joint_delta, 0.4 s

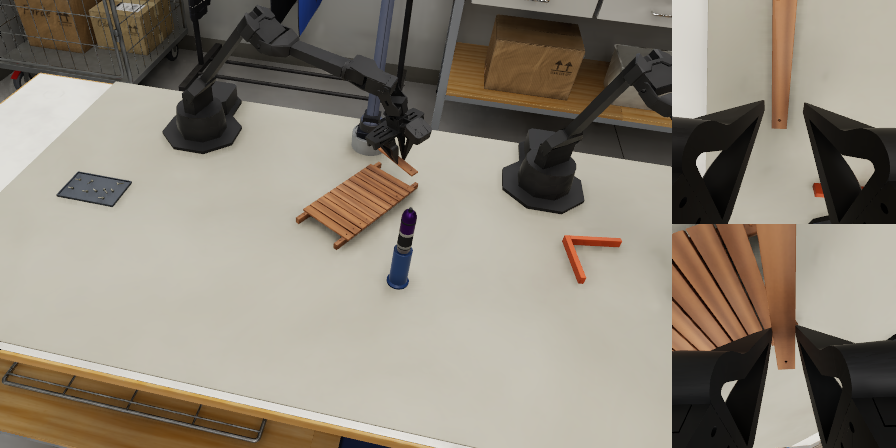R joints 79 38 62 6 67 -150, 154 97 85, -5 25 -97, -73 65 21, 19. L joints -40 22 93 1 65 -25, 400 750 52, 1 -1 -100, 25 -97 1, 36. Camera 1261 138 887, -72 -12 -69, -21 98 4

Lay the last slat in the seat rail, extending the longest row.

R538528474411511466496 L500513500489488509500
